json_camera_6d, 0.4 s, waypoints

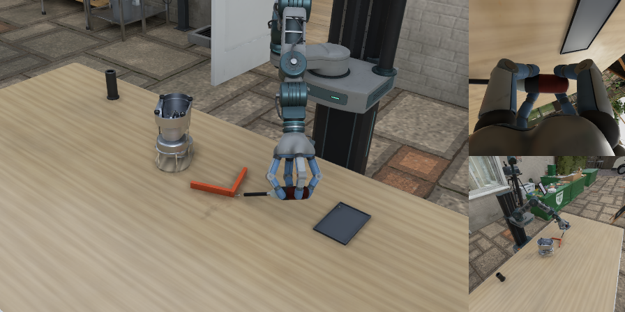R 158 98 1348, 1 100 -6, 16 -6 -99, 47, tips 0 -32 156, 31 0 156, 0 34 156, -33 0 156. Base. Camera 888, 3 -84 -54
{"arm": {"position": [0.158, 0.098, 1.348], "rotation": [0.987, 0.000, 0.158, 0.157, -0.059, -0.986], "gripper": 0.047, "thumb": [0.000, -0.032, 0.156], "index": [0.031, 0.000, 0.156], "middle": [0.000, 0.034, 0.156], "ring": [-0.033, 0.000, 0.156]}, "base": [0.000, 0.000, 0.000]}

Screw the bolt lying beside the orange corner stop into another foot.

{"arm": {"position": [0.082, -0.040, 1.326], "rotation": [0.972, 0.066, -0.226, -0.193, -0.322, -0.927], "gripper": 0.032, "thumb": [0.000, -0.007, 0.144], "index": [-0.002, -0.011, 0.139], "middle": [-0.004, 0.006, 0.143], "ring": [0.006, -0.010, 0.133]}, "base": [0.000, 0.000, 0.000]}
